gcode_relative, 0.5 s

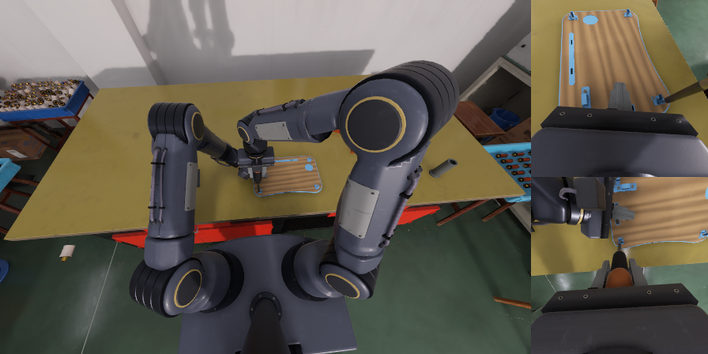R 383 -7 168, -1 0 -100, 0 -100 0, 34. L 459 -39 26, -20 -75 -63, -97 25 0, 0. Base. Camera 40 -6 718, 51 -5 -86, -9 -100 0

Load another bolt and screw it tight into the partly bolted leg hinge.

T1 G91 G1 X-0.5 Y0.2 Z-4.0 A0.0 B0.0 C0.0 S24.1
T2 G91 G1 X0.0 Y0.0 Z0.0 A0.0 B0.0 C0.0 S3.7
